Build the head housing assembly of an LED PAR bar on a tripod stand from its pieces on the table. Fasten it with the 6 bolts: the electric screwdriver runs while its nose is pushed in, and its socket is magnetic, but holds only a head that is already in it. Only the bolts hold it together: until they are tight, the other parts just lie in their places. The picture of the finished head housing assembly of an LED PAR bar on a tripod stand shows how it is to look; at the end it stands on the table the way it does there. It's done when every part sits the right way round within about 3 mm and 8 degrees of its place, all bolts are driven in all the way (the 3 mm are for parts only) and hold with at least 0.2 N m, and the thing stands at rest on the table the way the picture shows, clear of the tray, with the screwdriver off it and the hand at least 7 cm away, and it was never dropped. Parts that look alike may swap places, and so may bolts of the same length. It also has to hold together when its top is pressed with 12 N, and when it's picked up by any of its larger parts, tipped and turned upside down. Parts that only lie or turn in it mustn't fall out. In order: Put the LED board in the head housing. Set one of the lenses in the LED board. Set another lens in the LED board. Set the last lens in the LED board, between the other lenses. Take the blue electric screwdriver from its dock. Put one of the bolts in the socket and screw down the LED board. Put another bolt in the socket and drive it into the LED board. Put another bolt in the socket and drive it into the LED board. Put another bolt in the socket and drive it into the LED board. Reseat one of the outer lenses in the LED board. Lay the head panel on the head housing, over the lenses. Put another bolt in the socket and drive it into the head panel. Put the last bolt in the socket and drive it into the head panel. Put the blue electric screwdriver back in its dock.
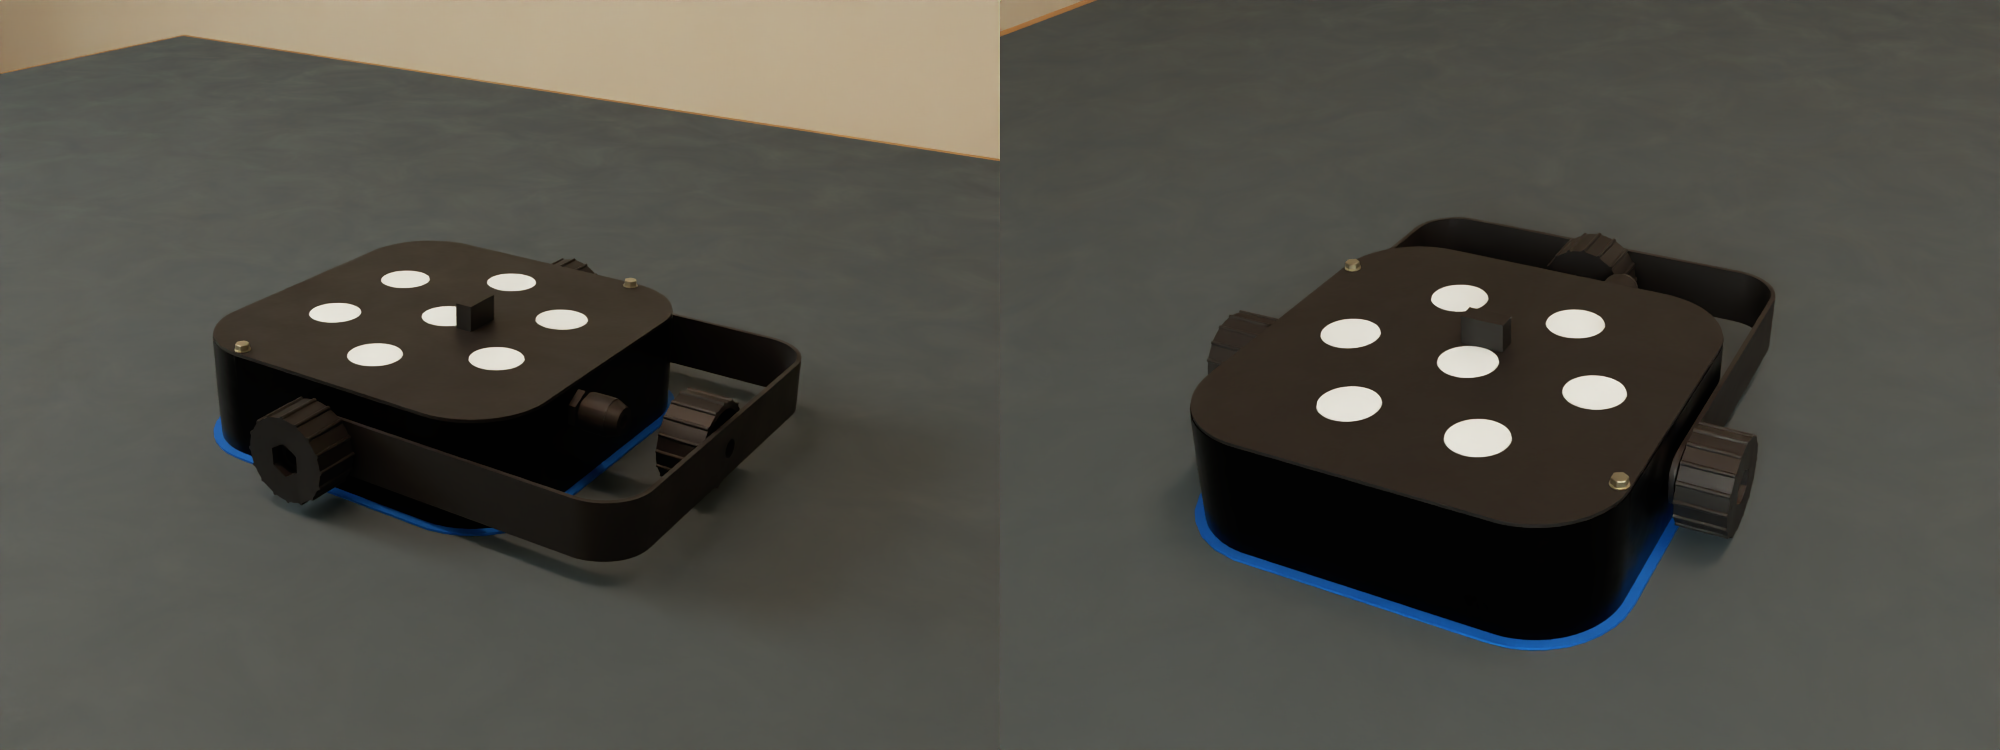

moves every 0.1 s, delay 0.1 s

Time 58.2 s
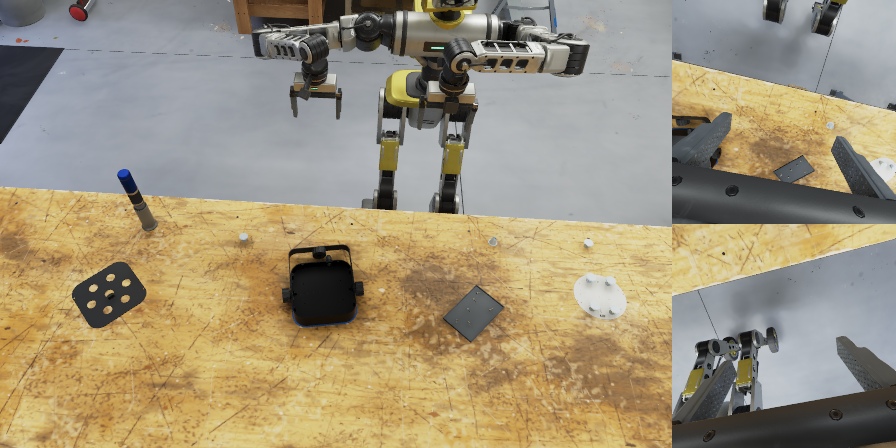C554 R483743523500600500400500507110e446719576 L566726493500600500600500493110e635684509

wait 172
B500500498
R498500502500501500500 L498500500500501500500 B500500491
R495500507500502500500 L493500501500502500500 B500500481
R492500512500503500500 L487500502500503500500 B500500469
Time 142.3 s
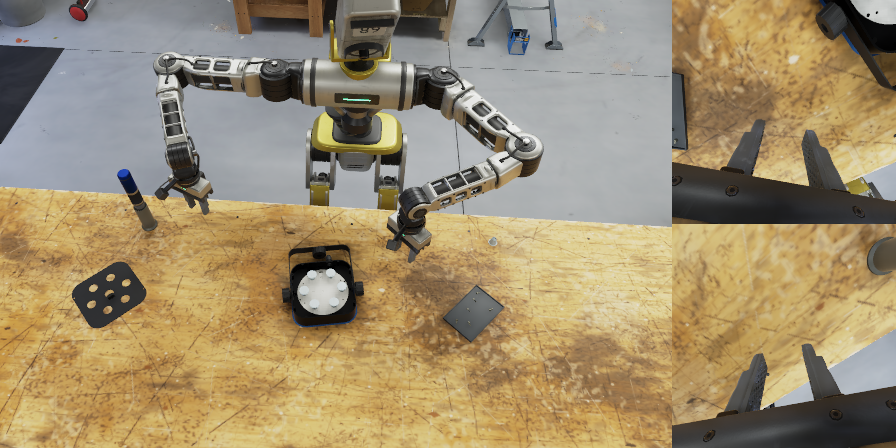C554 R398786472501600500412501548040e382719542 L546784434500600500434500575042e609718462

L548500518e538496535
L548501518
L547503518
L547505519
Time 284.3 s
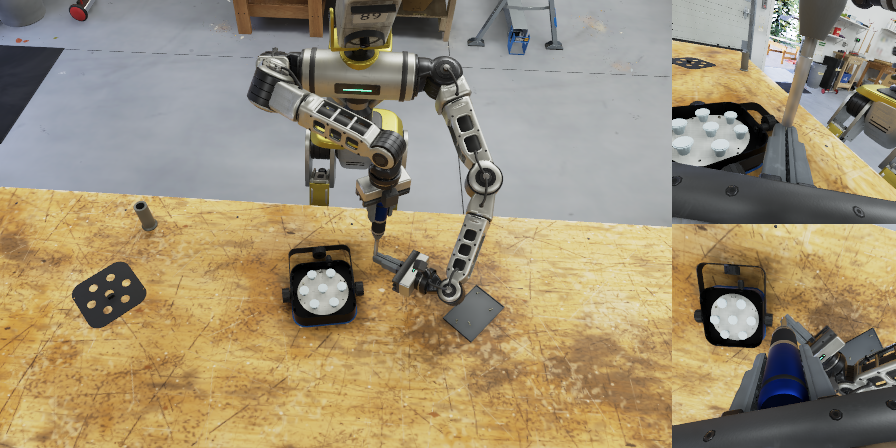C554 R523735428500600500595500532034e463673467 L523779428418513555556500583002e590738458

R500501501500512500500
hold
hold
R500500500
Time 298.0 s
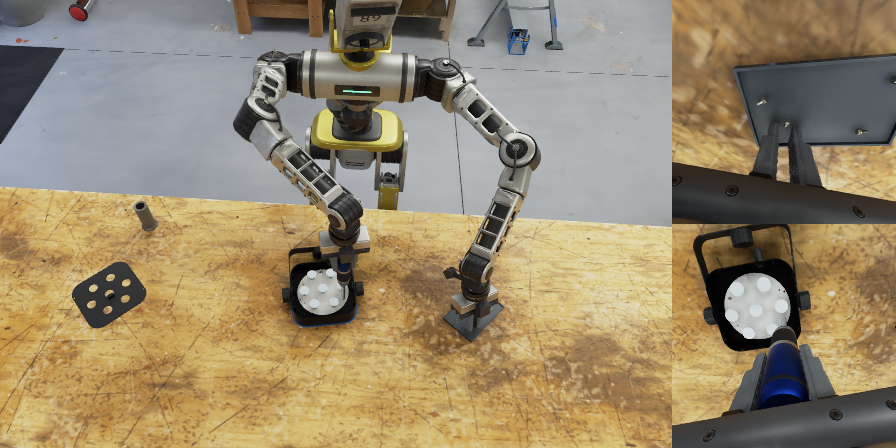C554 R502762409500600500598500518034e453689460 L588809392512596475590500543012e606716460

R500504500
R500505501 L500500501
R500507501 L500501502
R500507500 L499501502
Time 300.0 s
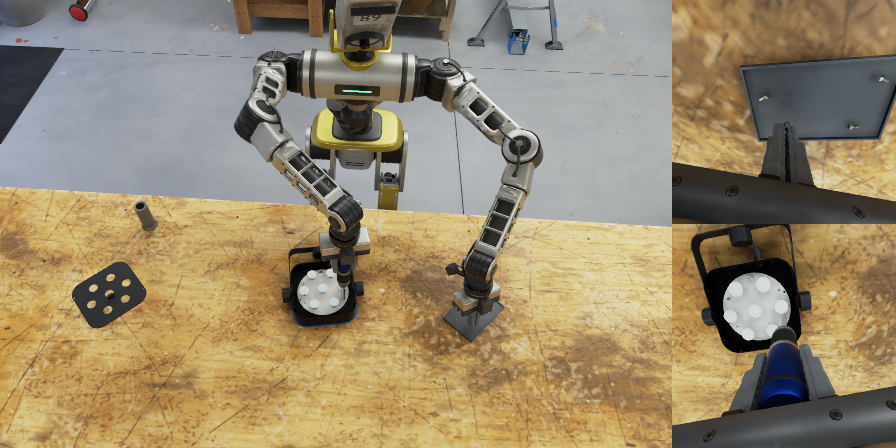C554 R502763409500600500598500518034e454691460 L587803394507598482589502545002e608714461

L487473507514496512500
L481474510514496512500
R500505501 L476478513513496511500
L473482514513496511500
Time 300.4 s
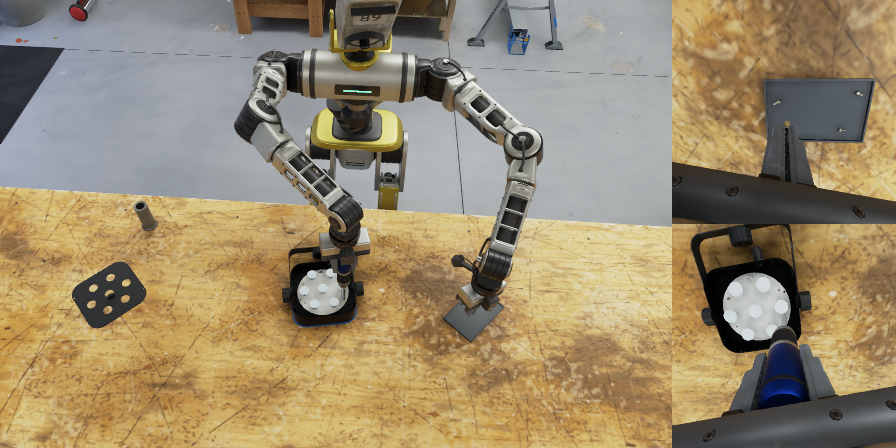C554 R502764409500600500598500518034e454691460 L582793396492600499586507551002e607712461

R499505500 L471487515514495511500
L469492516514495511500
L469495517513496511500
R500505500 L469497517513496511500
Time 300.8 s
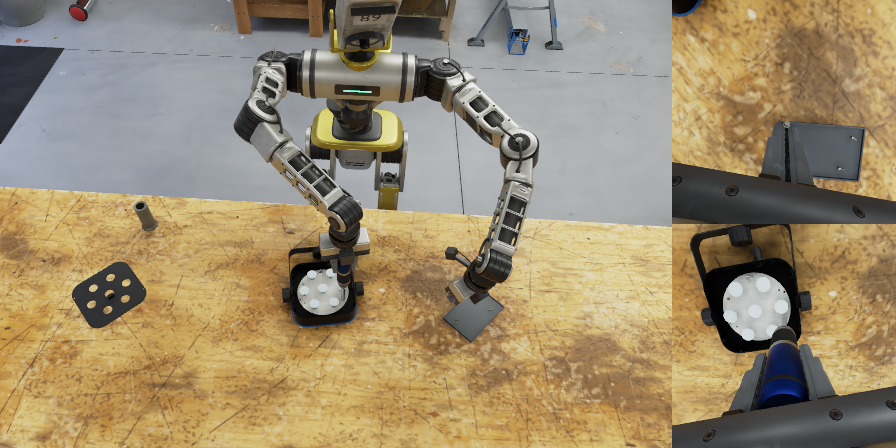C554 R502764409500600500598500518034e454691460 L568787404473594520580511559002e604714459

L469499517514495511500
L468501517514495512500
R500506500 L469502517513496512500
L469502517513496511500
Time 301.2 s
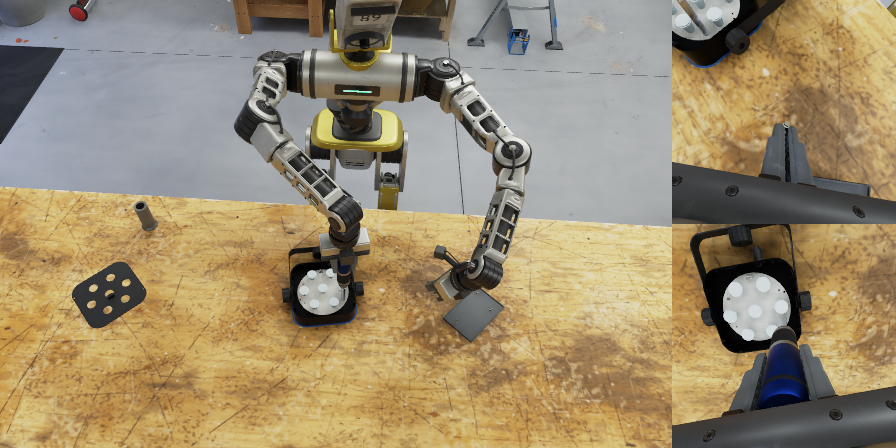C554 R502764409500600500598500518034e454691460 L556786410458584533575511566002e601718457

L468503517513495511500
L468505517513495511500e490515499
L469506517513496511500
L470506516513496511500
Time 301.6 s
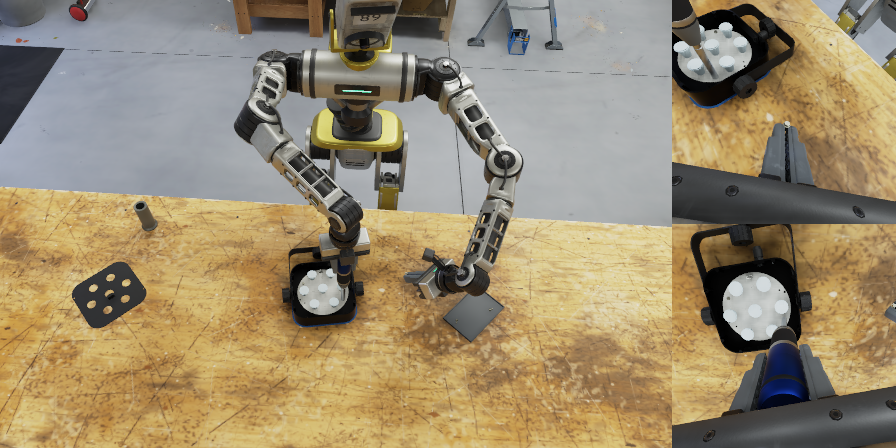C554 R502764409500600500598500518034e454690459 L540787419441566546567509573002e596727457

L471506516514495511500
L473505514514495512500
L477504512513495512500
L481503510513496511500
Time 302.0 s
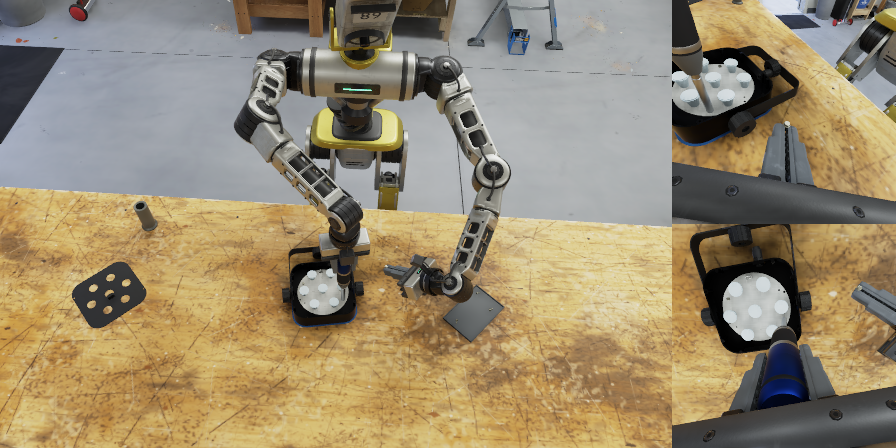C554 R502764409500600500598500518034e454690459 L528790425427544553561505579002e591736458

L486503507512496510500
L490503505510497508500
L495501502506498505500
hold
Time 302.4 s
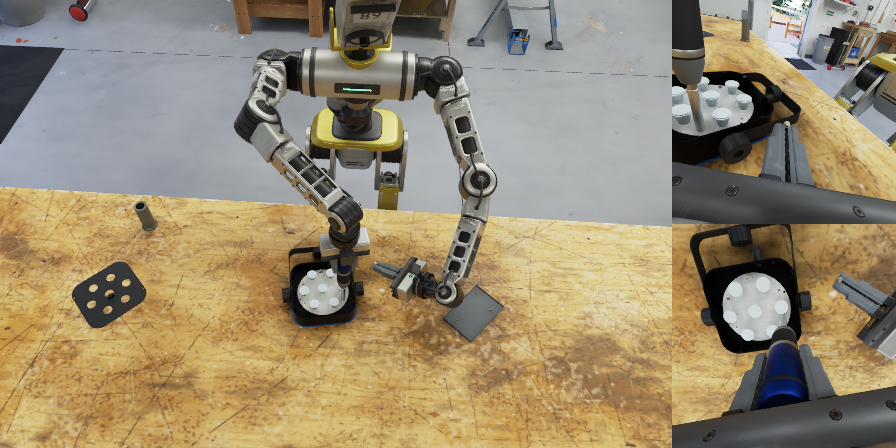C554 R502764409500600500598500518034e454690459 L523790428420525554556500583002e585743459

hold
L500501500500500500500
hold
hold
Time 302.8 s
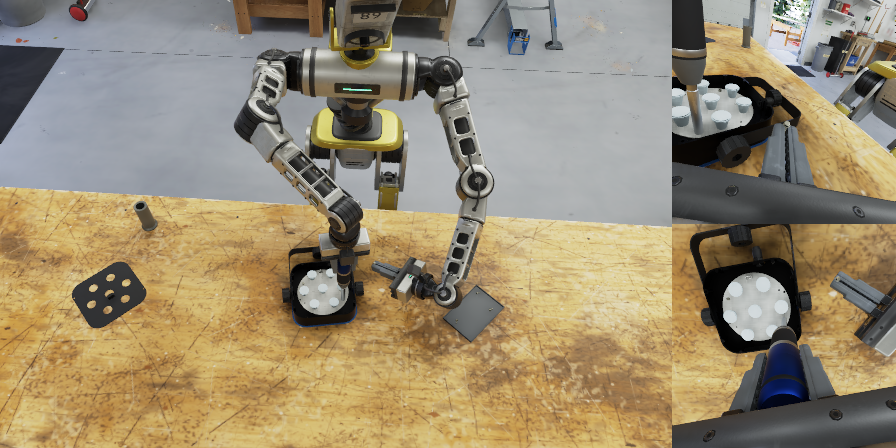C554 R502764409500600500598500518034e454690459 L522791428420524554556500583002e585743459

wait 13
R500504500
R500500501
R500496501
R500491501
R500486500
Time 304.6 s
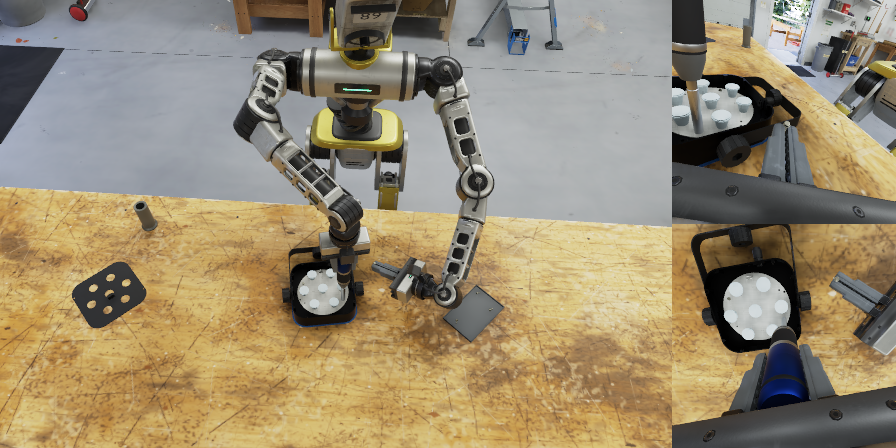C554 R502763410500600500598500518034e453690459 L523791428420524554556500583002e585743459

R500481500
R500482500
R500481500
R502478502
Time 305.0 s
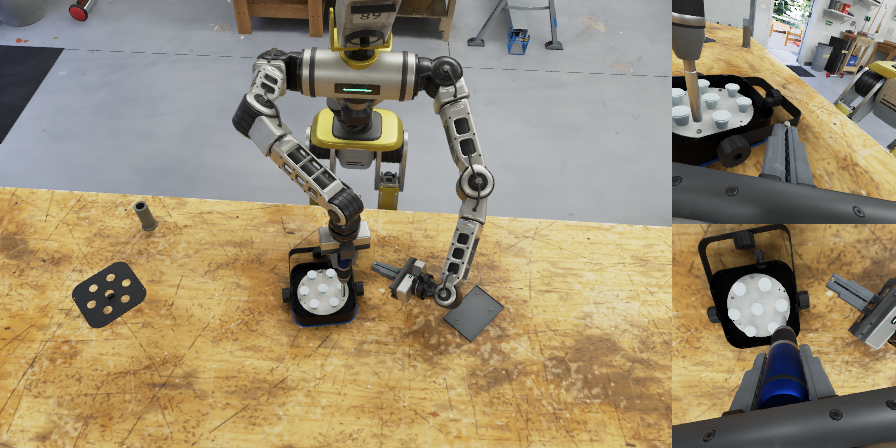C554 R502756410500600500598500518034e453686461 L523791428420524554556500583002e585743459

R508472508
R515467514
R525470523
R532477529
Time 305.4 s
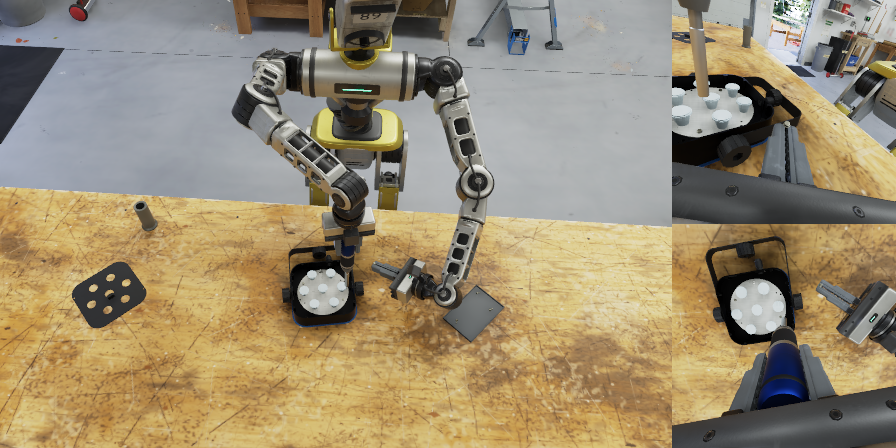C554 R506744414500600500598500518034e455679463 L523791428420524554556500583002e585743459

R533486531
R530493530e515487508
R523501524
R515507515
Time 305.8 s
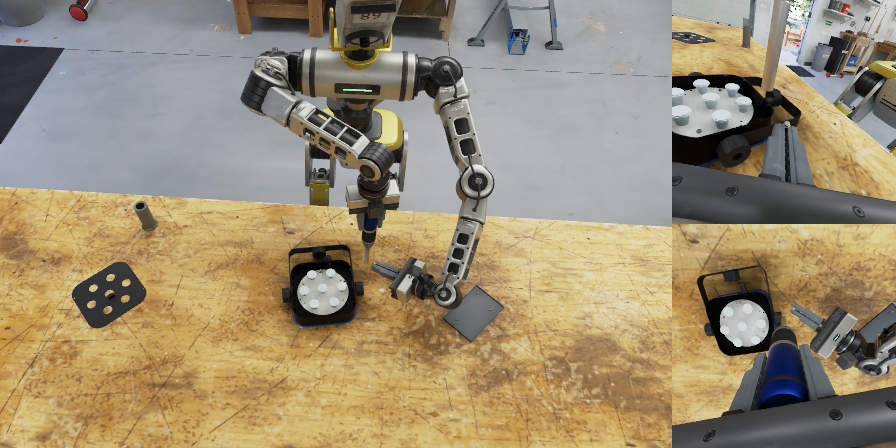C554 R520739427500600500598500518034e461674466 L522791428420524554556500583002e586743459

R507510507
R502509502
R500505500
hold
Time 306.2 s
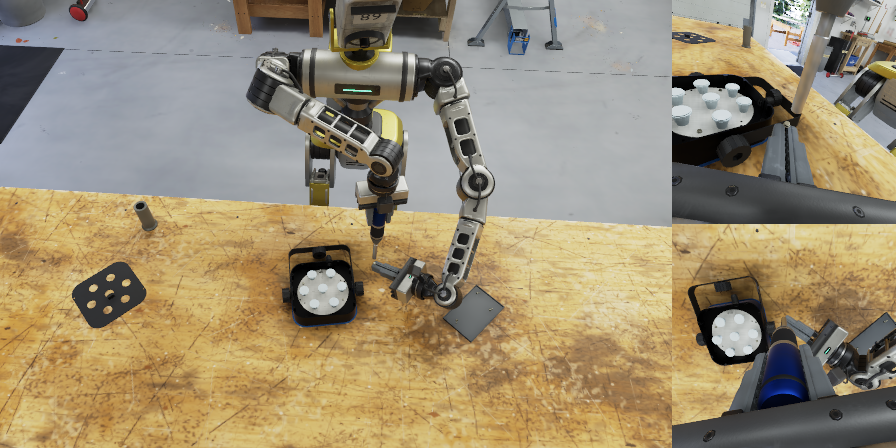C554 R523743430500600500598500518034e462675466 L523791428420524554556500583002e586743459

hold
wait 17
R500501499
R501502497
R501503496
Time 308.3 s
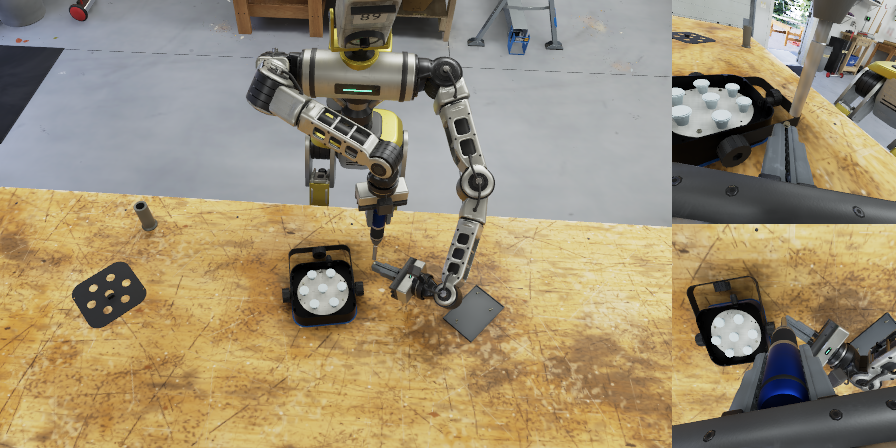C554 R523744429500600500598500518034e462675466 L523791428420524554556500583002e586743459

R501503496
R500504498
R500504500500499500500 L500499500
R500502500500492500500
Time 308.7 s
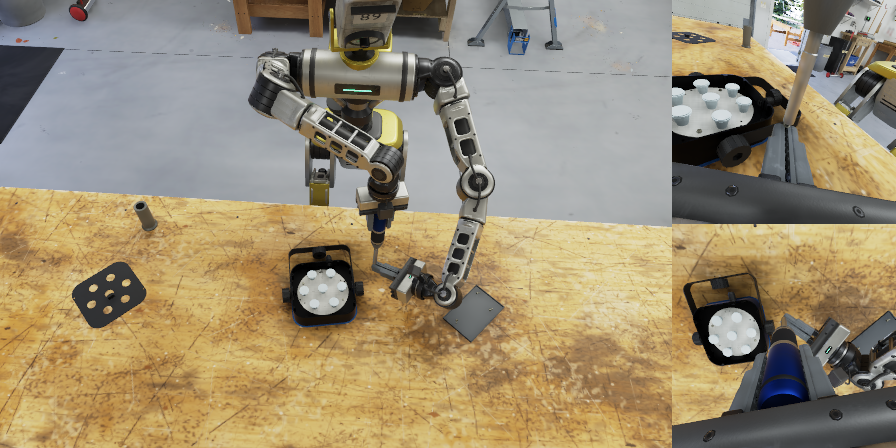C554 R523746428500600500598500518034e463677465 L523791428420524554556500583002e586743459

R500501500500484500500
R500501500500481500500
R500500501500481500500 L500498500
R500500501500481500500
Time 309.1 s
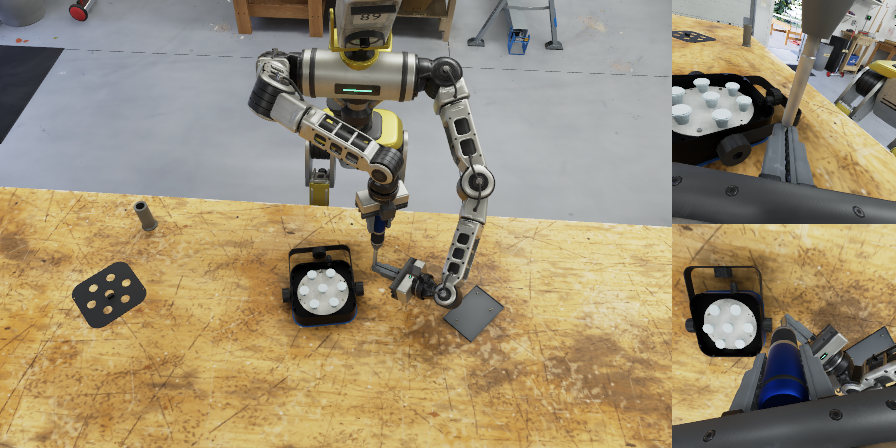C554 R523746428500600500593500536034e462678464 L523791428420524554556500583002e586743459

R500501500500480500500
R500501500500480500500
R500500500500481500500
R500500501500481500500
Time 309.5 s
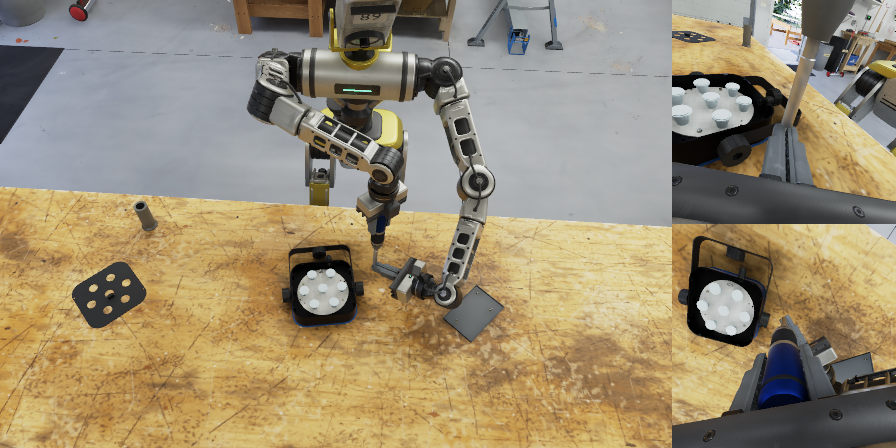C554 R523746428500600500579500562034e462680463 L523791428420524554556500583001e586743459

R500500501500481500500
R500500500500481500500
R500500500500481500500
R500500500500481500500
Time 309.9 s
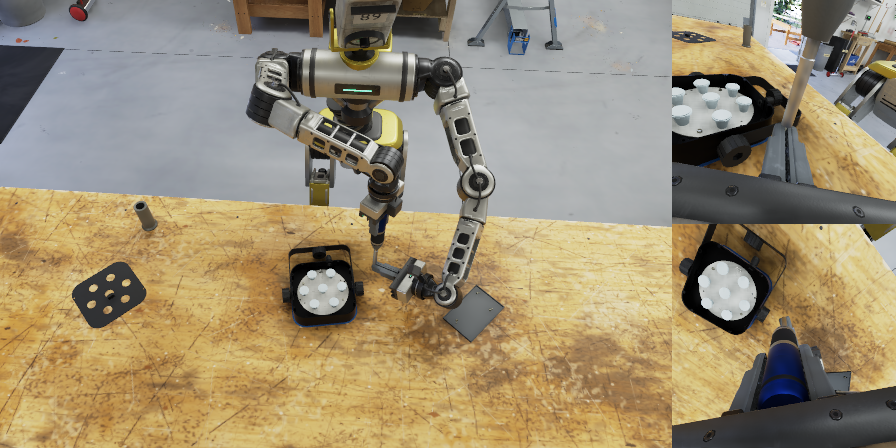C554 R523746428500600500558501582034e461681463 L523791428420524554556500583001e586743459

R500500500500480499500
R500500500500480499500
R500500500500481500500
R500500500500481500500e500501500
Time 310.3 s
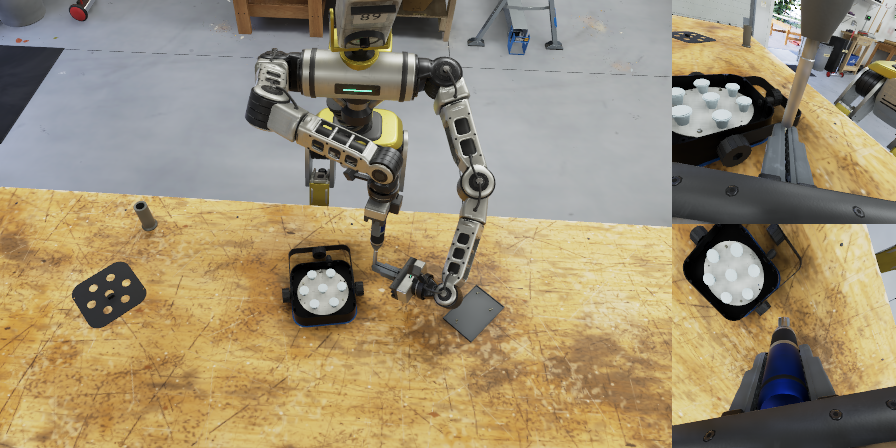C554 R523746428500600500531500595034e460683462 L523791428420524554556500583002e586743459

R500500500500482500500
R500500500500489500500 L500499500500500501500
hold
hold
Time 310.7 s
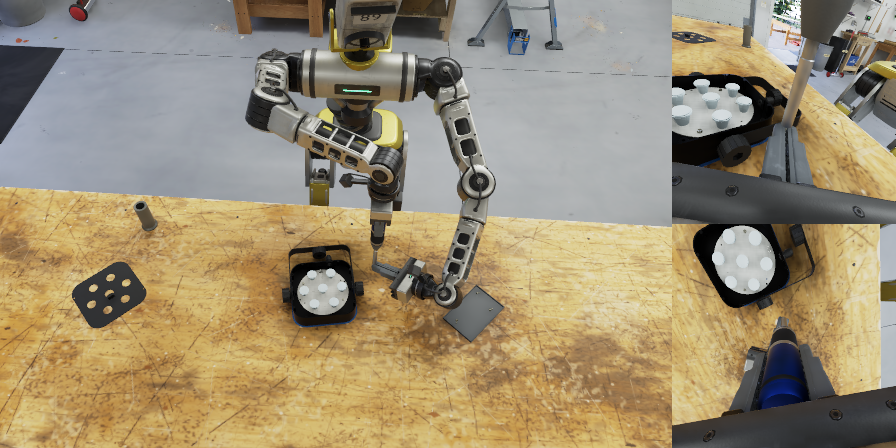C554 R523747428500600500507500600034e460684462 L523791428419524554556500583001e586743459

hold
hold
hold
hold
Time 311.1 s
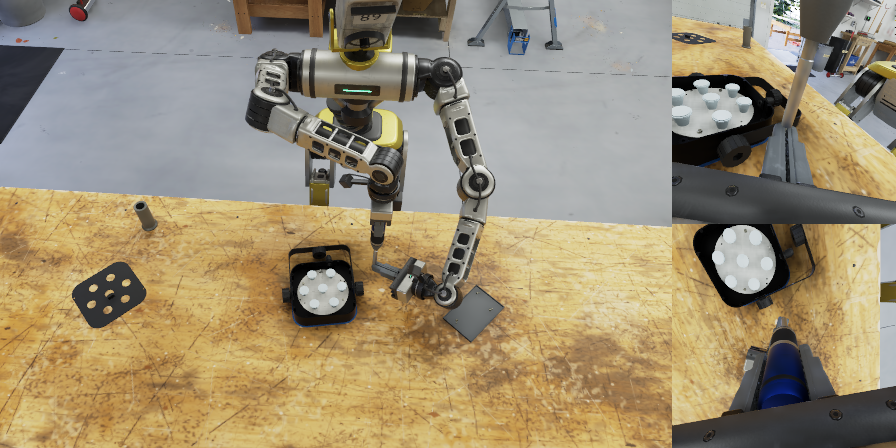C554 R523747428500600500507500600034e460684462 L523791428419524554556500583001e586743459

hold
hold
hold
hold
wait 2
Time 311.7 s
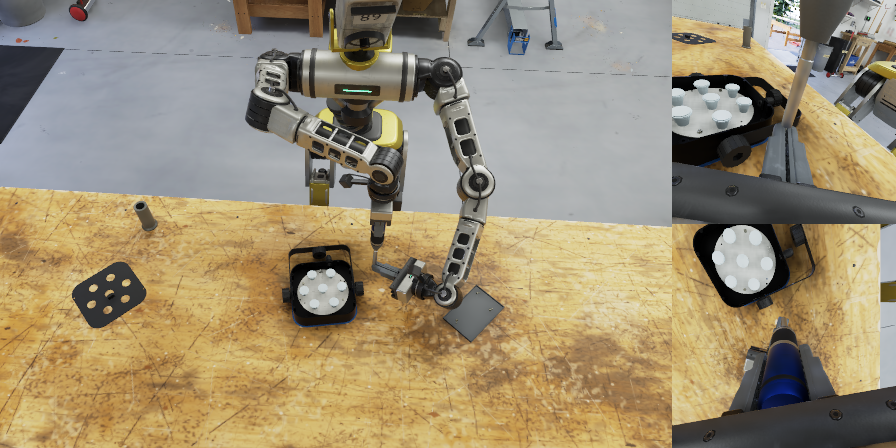C554 R523747428500600500508500600034e460684462 L523791428419524554556500583001e586743459

hold
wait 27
L500500500500500500519
hold
hold
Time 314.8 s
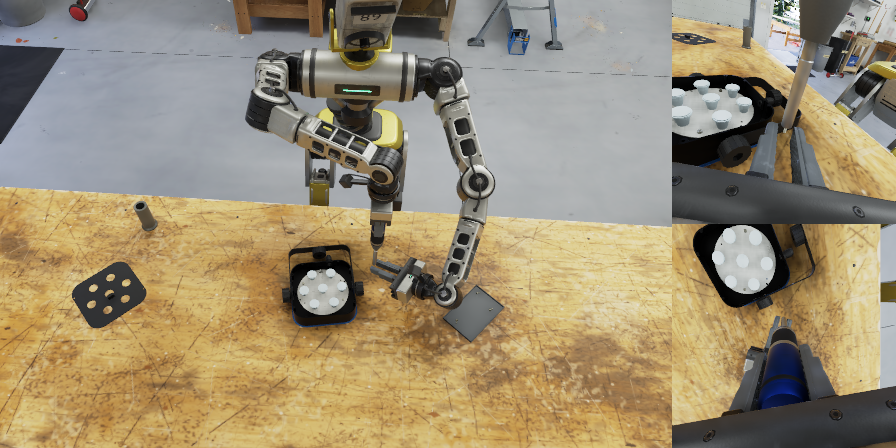C554 R523747428500600500508500600034e460684462 L523790428419524554556500583020e586743459

hold
hold
R500495500 L504502498500499498500
R500491500 L509504495500497496500
R495488499 L516505491501494492500
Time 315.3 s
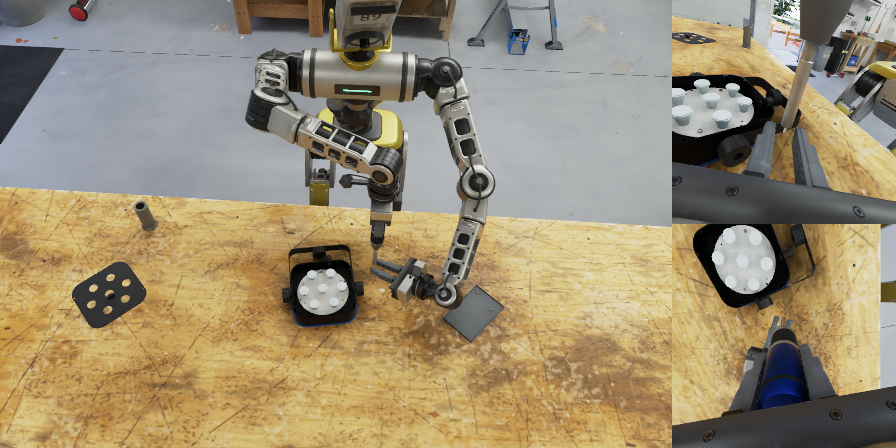C554 R523746428500600500508500600034e460683462 L524791427419525553555499584020e587743459

R487488498 L523505488501491488489e520487501
R475493497 L527504487501490486500
R465500496 L531502487501489486500
R461509495 L533501488501489486500
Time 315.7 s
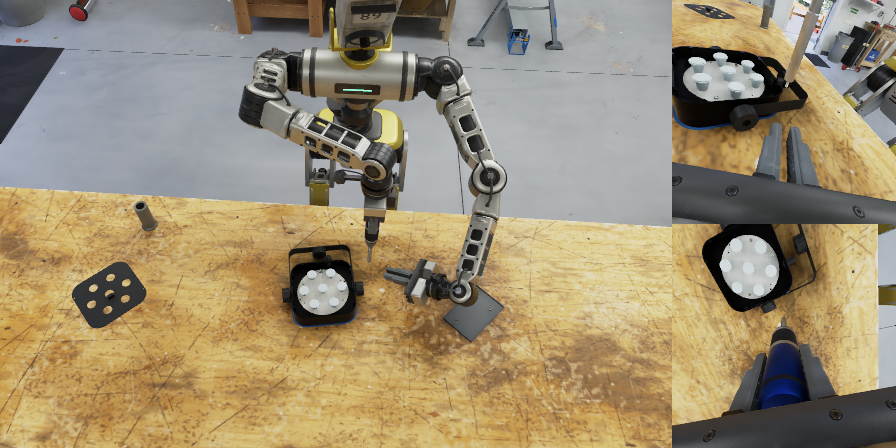C554 R515743427500600500508500600034e451681463 L534793423419539543543489590008e597737461

R464515495 L533499489500489485500
R473520496 L533498490500489485500
R484522498 L533498491501489486500
R492521499500500500500 L533498491501489486500
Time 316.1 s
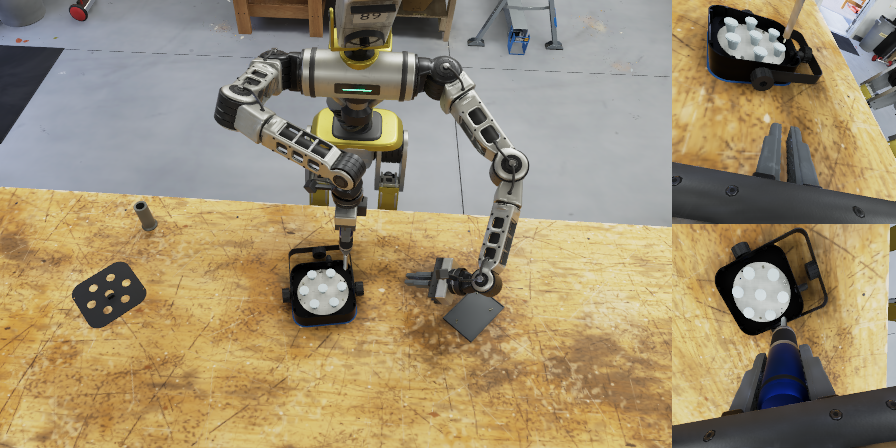C554 R502749425500600500508500600034e442684463 L546793418422554532526482595008e606731464

R497518500 L534497491501489485500
R499514500 L534497492501489485500e516479507
R500512501 L534498492501489486500
R500506500 L535498492501490486500
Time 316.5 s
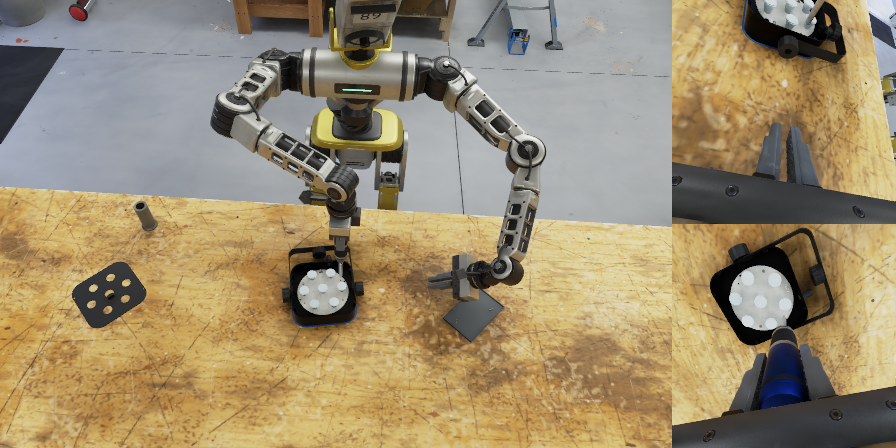C554 R500758425500600500508500600034e440688462 L563792414433571519502476597008e616721468

L535498493501490485500
L534498494501489485500
L534499494500489485500
L534501494500489485500
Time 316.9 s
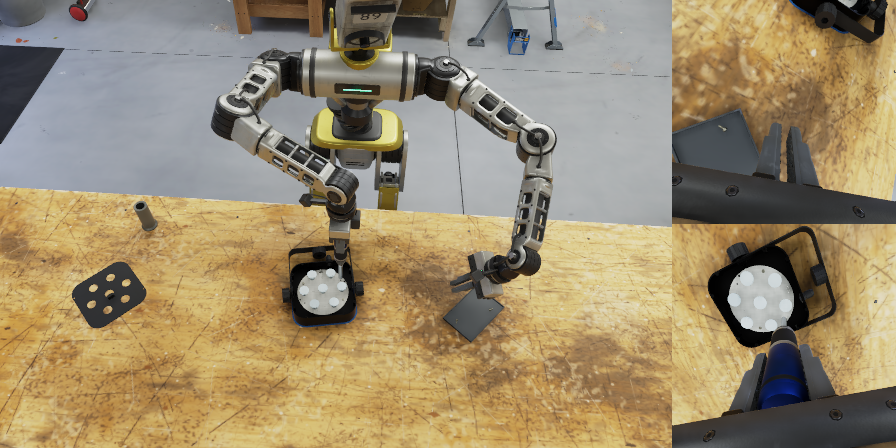C554 R500759425500600500508500600034e440689462 L578791411447584511481476595008e620715471

L534503493501489486500
R500499500 L534505494501489486500
L533507494501489485500e499491499
L531512495501489485500
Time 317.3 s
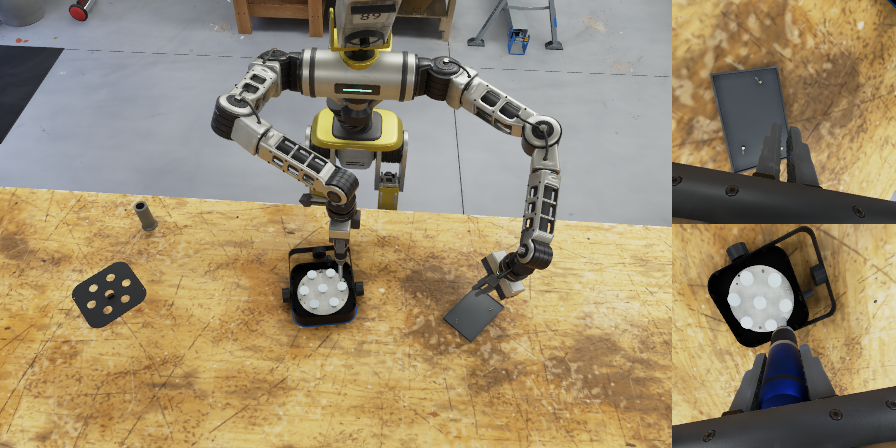C554 R500759424500600500508500600034e440689461 L593793409465594504461481590008e621712472

L527517495501490485500
L521520497501490485500
L514520498500489485500e494505494
Re501498501 L507518499500489486500
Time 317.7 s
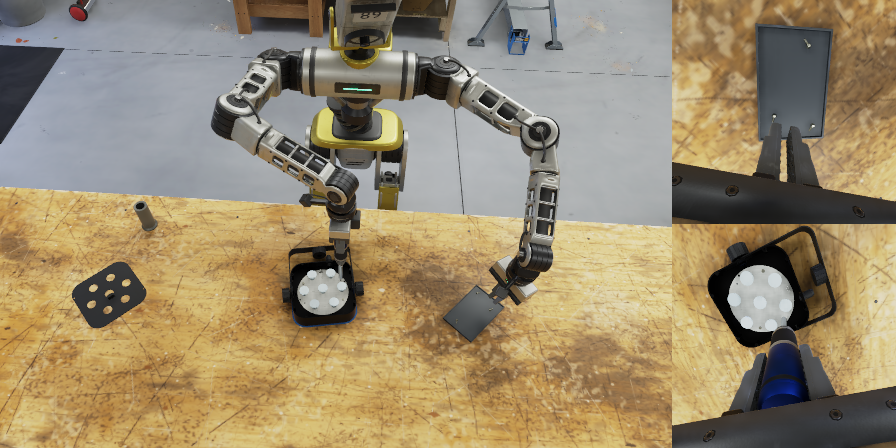C554 R500760424500600500508500600034e440689461 L604800407487599502444491582008e618712469

L503515500500491487500e493508494
L501512500500494491500
L500512501501497496500
L500507500500499499500
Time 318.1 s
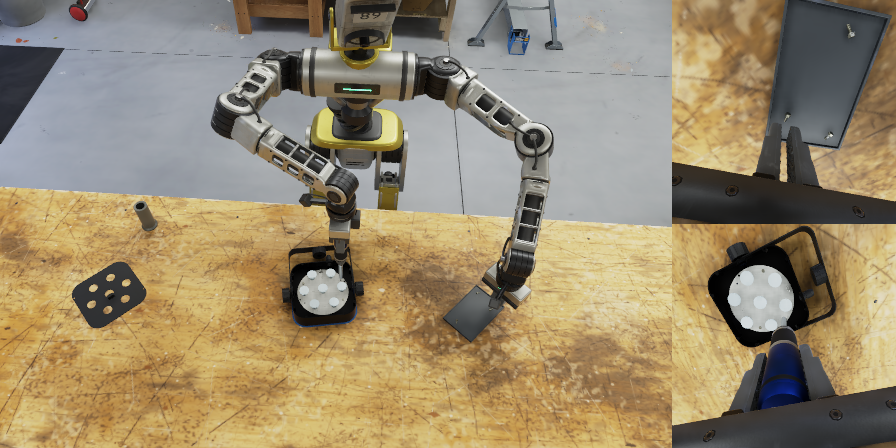C554 R500759425500600500508500600034e440688462 L605806407502600502434499575008e616715467

hold
hold
hold
hold
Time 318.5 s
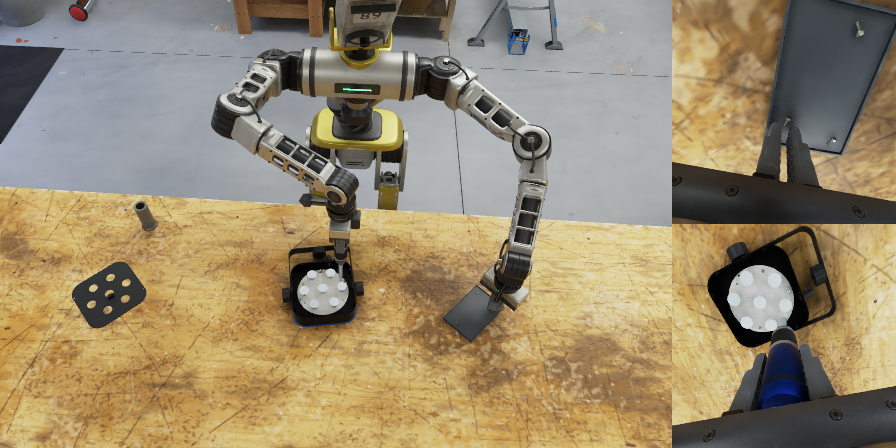C554 R500760425500600500508500600034e440688462 L605808407503600502433500575008e615716467

hold
hold
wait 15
R500501500 L500502500
R500503500 L500504500
